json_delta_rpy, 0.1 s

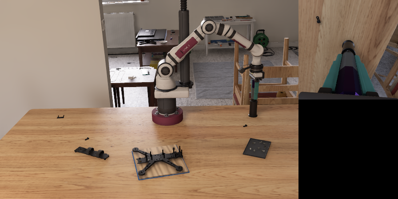R -24 464 116, 0 0 -100, -98 -19 0, 28. Camera 1703 94 830, -92 -10 -38, -9 99 -6

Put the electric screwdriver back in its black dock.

{"arm": {"grip": 0.58}}
